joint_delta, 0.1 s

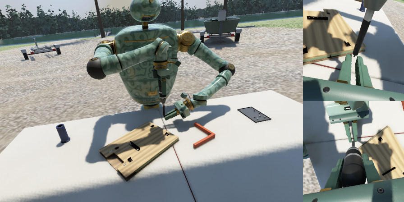R joints 93 9 -80 112 130 -125 48, 365 23 210, 1 0 -100, 99 12 1, 35. L joints 45 50 -77 111 127 -27 106, 365 35 51, 4 -94 -35, -100 -4 0, 10. Torso joints 280. Base. Camera 1126 -124 534, -89 10 -44, 15 98 -9

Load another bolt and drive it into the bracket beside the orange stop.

R510500503495511499497465 L499499501499501499499501 B500500500
